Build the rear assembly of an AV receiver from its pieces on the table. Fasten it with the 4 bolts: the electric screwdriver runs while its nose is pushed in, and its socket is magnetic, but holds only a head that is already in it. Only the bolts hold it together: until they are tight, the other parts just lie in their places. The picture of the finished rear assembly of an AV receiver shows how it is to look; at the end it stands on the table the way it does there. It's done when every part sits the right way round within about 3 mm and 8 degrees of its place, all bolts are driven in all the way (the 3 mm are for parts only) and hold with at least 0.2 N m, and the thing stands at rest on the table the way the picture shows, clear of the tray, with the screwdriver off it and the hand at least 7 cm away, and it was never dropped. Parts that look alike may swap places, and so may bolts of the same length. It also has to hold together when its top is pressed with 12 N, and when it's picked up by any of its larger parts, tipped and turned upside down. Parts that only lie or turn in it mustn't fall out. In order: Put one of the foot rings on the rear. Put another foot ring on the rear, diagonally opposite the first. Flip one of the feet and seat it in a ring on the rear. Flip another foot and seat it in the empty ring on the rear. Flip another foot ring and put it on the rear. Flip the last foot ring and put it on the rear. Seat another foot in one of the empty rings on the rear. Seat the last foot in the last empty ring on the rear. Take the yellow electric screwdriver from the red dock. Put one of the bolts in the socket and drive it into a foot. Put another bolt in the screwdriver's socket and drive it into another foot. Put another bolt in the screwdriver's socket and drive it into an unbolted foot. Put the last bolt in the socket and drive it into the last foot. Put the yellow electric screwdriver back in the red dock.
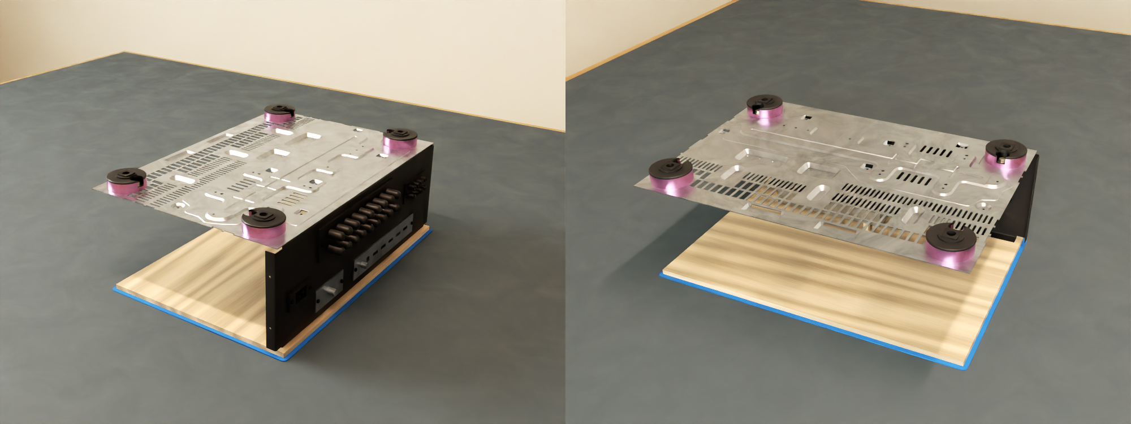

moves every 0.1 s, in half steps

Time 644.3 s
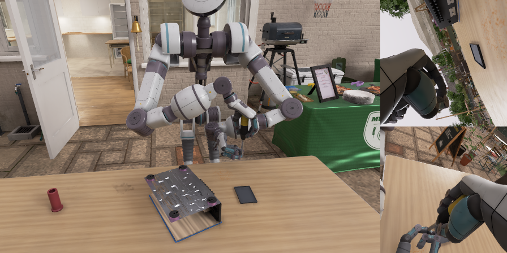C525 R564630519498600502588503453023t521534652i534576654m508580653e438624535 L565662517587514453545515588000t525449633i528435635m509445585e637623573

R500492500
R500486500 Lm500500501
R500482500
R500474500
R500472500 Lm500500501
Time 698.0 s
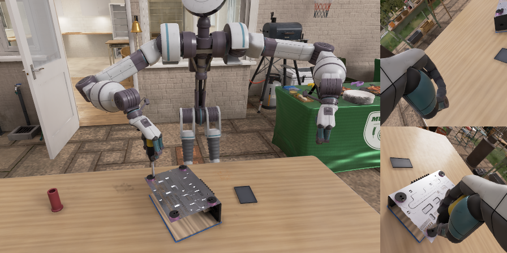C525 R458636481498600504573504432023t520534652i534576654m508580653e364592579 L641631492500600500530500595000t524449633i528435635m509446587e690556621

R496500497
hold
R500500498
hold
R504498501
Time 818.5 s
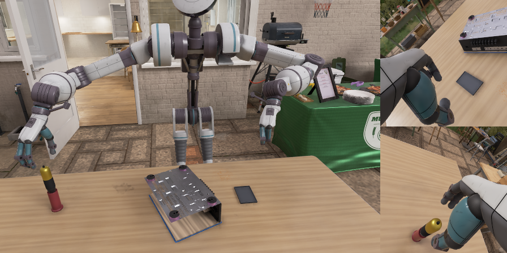C525 R353628461503600504462505407079t521508653i534608654m509608654e342582597 L584636505500600500530500595028t524475633i525408635m509446593e674571611

done
